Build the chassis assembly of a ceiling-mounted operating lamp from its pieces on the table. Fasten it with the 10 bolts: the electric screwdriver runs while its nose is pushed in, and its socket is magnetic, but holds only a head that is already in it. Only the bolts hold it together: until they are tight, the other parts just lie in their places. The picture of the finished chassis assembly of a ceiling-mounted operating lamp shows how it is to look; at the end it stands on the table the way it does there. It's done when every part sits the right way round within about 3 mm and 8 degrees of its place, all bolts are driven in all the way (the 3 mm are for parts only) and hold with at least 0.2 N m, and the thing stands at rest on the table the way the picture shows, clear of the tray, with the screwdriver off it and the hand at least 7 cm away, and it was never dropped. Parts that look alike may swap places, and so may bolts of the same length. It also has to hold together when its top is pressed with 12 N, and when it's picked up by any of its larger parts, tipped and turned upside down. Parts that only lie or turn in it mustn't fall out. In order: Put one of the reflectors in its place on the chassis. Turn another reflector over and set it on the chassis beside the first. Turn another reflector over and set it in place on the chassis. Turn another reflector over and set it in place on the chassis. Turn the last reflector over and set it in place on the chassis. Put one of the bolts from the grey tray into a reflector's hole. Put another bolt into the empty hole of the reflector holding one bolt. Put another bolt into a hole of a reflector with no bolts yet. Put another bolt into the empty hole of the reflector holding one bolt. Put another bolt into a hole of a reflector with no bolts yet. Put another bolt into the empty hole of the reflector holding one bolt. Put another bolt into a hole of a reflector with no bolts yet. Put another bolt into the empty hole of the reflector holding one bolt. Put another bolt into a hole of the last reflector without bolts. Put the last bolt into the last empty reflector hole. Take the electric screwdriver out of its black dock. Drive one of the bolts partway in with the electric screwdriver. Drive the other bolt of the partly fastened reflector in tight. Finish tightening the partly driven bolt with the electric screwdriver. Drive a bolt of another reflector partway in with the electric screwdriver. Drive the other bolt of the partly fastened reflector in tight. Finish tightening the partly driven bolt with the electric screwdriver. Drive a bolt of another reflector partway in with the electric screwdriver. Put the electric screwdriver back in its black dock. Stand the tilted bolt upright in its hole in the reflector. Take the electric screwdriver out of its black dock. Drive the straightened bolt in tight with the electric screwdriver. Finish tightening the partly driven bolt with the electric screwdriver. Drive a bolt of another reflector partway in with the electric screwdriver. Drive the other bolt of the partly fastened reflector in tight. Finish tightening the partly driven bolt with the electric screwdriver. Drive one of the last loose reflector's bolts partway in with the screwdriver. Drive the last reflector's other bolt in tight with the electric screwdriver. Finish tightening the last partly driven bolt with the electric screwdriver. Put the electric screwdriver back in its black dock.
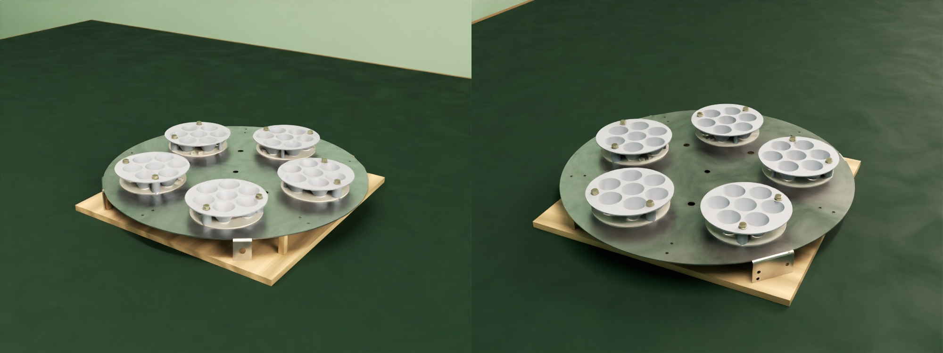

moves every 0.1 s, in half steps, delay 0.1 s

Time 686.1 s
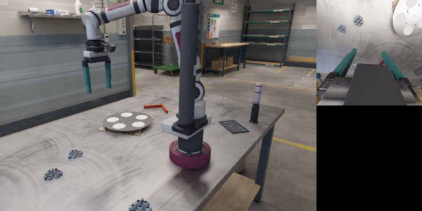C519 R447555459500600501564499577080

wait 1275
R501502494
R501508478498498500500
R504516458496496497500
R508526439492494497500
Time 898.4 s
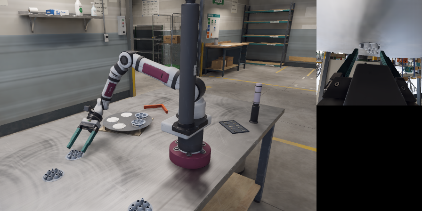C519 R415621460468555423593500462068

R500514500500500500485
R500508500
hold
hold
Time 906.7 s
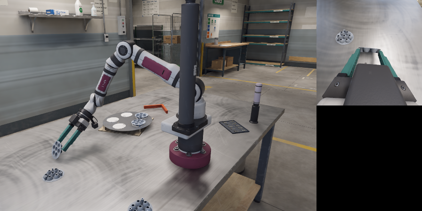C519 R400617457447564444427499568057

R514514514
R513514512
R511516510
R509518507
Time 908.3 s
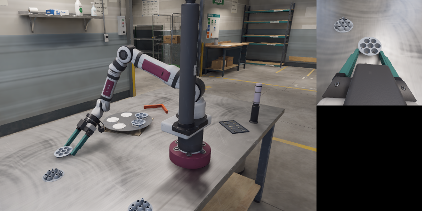C519 R406625462447564444427499568062

R511500512
R507500507
hold
hold
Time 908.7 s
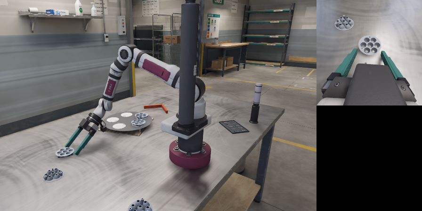C519 R407625464447564444427499568080

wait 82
R500498500
R500494500
R500488500500500498500
R498482500503500496500
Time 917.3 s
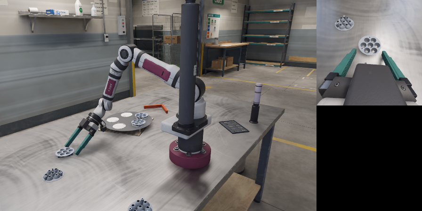C519 R407624464447564444427499568080

R496476497507498493500
R497474495514498488500
R497476494519498482500
R495484491523498477500
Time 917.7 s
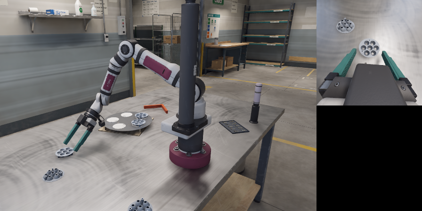C519 R407620464451570447426500568080

R493490493528498474500
R491494493530496472500
R491496493530496472500
R493498493532498472500
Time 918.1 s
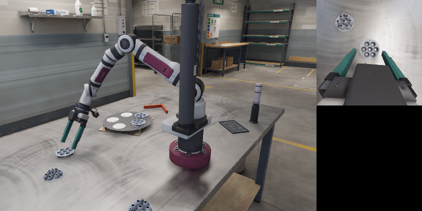C519 R406617462467586462425500566080

R495498493534498472500
R495502493534498472500
R495504495534498472500
R496510497529500478500
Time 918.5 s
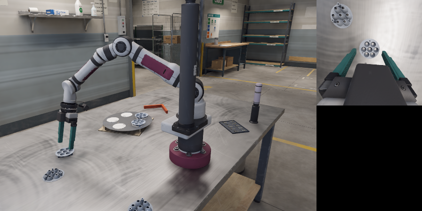C519 R404617460486598484423500564080

R496516497520500485500
R496520497511498491500
R498520500
R500512500
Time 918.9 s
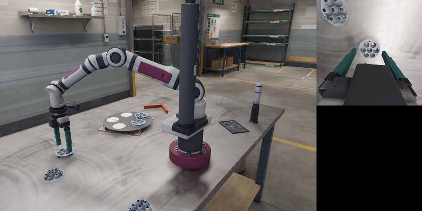C519 R403619460499600500423499564080

R500504500500500500500
hold
hold
hold
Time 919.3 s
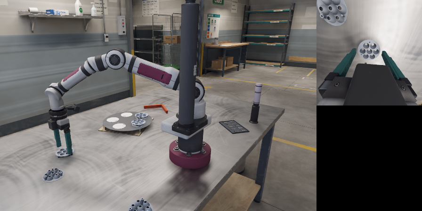C519 R403621460499600500423499564080

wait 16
R500502500
R502506500
R502510500
R500514500
R500514500
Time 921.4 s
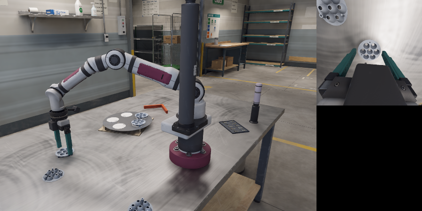C519 R404622460499600500423499564080

R500514500500500500490
hold
hold
R500500500
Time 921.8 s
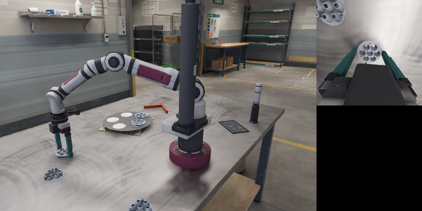C519 R403625460499600500423500564077

hold
hold
R500500500500500500494
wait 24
R500498500
R500494500
R500484502
R502472502
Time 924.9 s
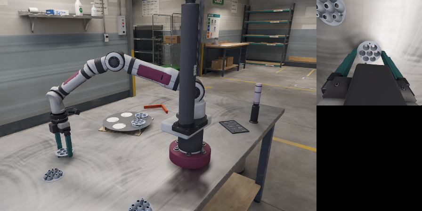C519 R403624460499600500423499564074

R511464510500502500500
R519458521500504500500
R533460537500506498500
R545464553500508498500
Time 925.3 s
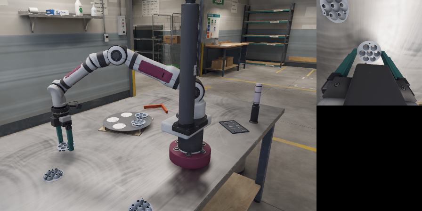C519 R405617462498600500424499565074

R556472566500508498500
R560478575500510498500
R564482579502512498500
R566484580502512498500
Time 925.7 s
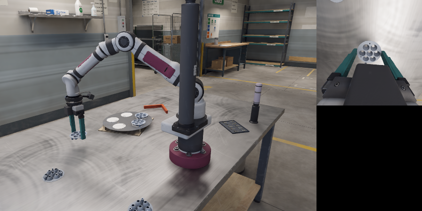C519 R416611475498600499428499569074

R566488580500510498500
R568492582500510498500
R568496582502510498500
R566496580502512498500
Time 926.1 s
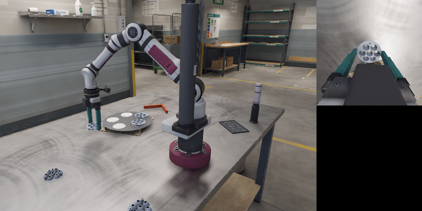C519 R430608493498600499434499575074

R564500579502512498500
R562508579503510496500
R555516570502510498500
R547522557502508498500
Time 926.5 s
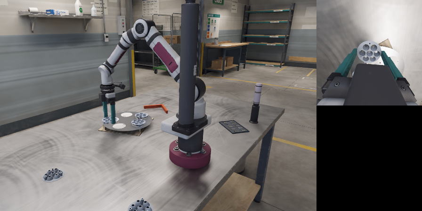C519 R444608510498600500440499580074

R533528539
R519530521500502498500
R509526507500502500500
R504516501
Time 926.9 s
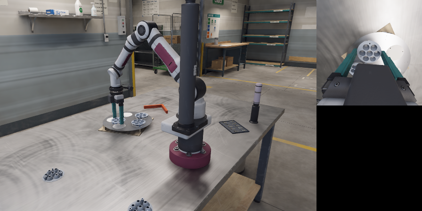C519 R451614518499600500443499582074

R500508500
hold
hold
R500500500
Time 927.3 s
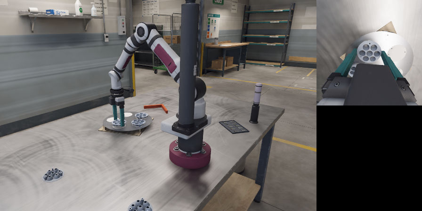C519 R451616518499600501444499583074

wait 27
R500504498
R500508498
R500508498
R500506498
R500504500
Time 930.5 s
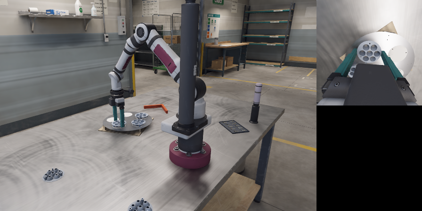C519 R451617518499600500444499583074

hold
hold
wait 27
R500504500
R500504500502500500514
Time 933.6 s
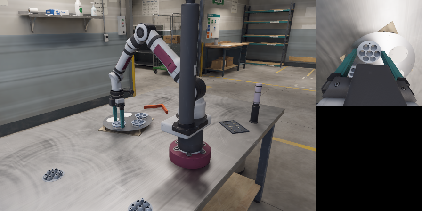C519 R451618518499600501444499583074

hold
hold
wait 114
R500498500
R500494500
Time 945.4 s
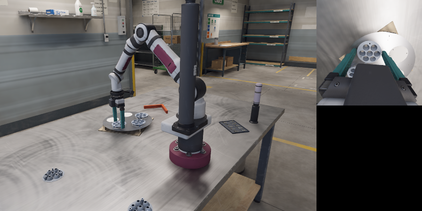C519 R451618518498600501444498583080

R500488500
R500480498
R494472487497498504500
R486468472497496508497
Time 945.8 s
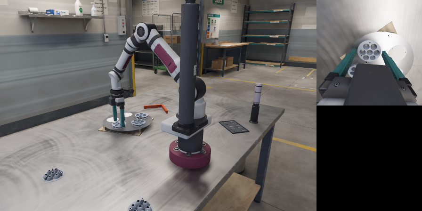C519 R451616518498600501444498583080

R474470452496494512500
R463474430494492517500
R455482415491488521500
R452490405489486523494
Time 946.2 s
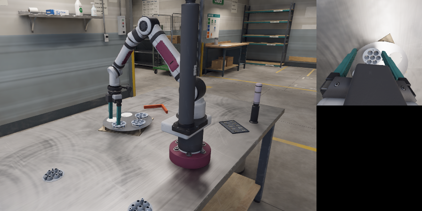C519 R446609508490599499441495580077

R449494400487488524500
R447494400485488524500
R449496400483486524500
R449498400481486522497
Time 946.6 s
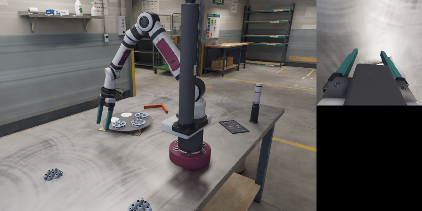C519 R436608487474596489434491575071

R451502400479486521507
R451504400477484521500
R453506401475484519500
R455508401476486517500
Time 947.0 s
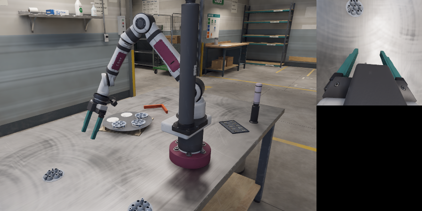C519 R425608466463589473428491569068

R453508401476486517500
R453510401474484515500
R454516405472484512500
R460522410474486511500
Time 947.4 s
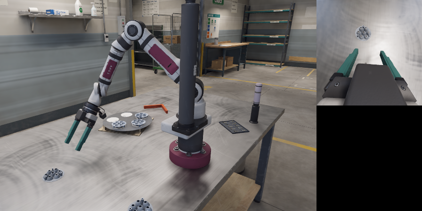C519 R416610444458578454422494562068

R468526425479488509500
R476530440481490507500
R485530462487494504500
R493528481
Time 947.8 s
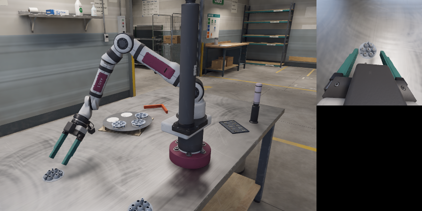C519 R409616428459568439416499555068

R497518494498500502500
hold
R500502500
hold
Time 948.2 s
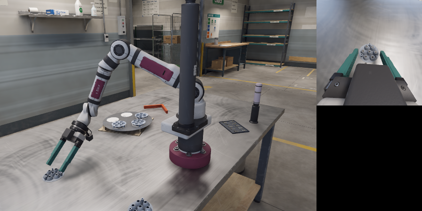C519 R408620425459566436416500554068

hold
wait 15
R500502500
R502504502
R502510502
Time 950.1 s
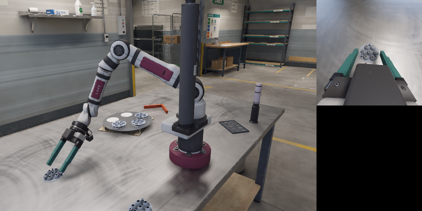C519 R408620425459566437416500554068

R502516500
R500516500
R500516500
R500512500500500500485
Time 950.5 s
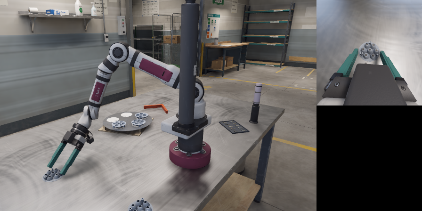C519 R408623425459565436416500554068

hold
hold
hold
hold
R500500500500500500495
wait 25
R500498500
R500494500
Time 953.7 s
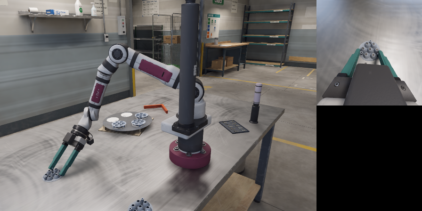C519 R408624425459565436416500554057

R500488500
R502476500497504495500
R502464502493512491500
R503460508488526482500
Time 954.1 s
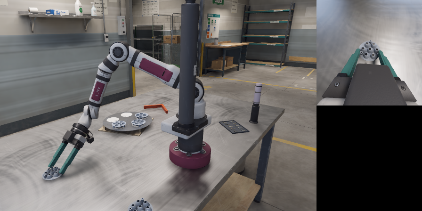C519 R409621425459565436416501555057

R504460515479540473500
R504462519471554464500
R505468523463566457500
R505474525460572454500
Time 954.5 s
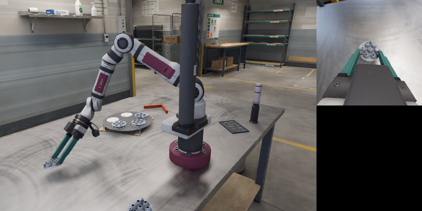C519 R409613428453565440438524575057

R504480527456572456500
R504484527453574457500
R504486527451574457500
R505488525449572459500
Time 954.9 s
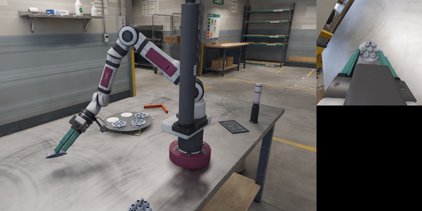C519 R410608434444564447497562579057

R505490525447572462500
R506494527444572464500
R504496527444572466500
R505498525442570468500
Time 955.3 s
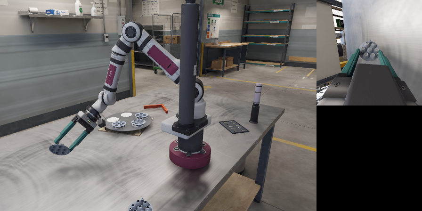C519 R411606439436563455551578536057

R505502525441570472500
R506504527439570474500
R506506529437570475500
R504510529435568477500
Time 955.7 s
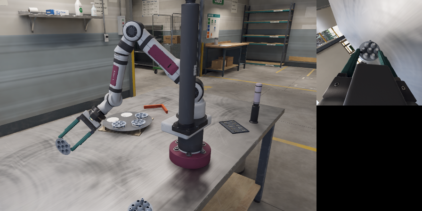C519 R412606445429560464570564469057

R504514527434566479500
R507518523438562483500
R507524521443556486500
R504526519455544490500
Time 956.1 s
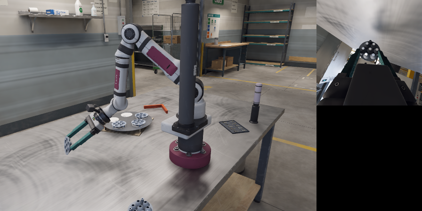C519 R414608451422556472548525416057

R502526514471530494500
R503520508484516496500
R502514502
hold
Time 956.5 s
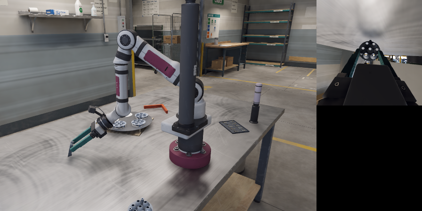C519 R414614454419555478527500404057

R500502500500500500500
R500500500
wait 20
R500502500
R498506498
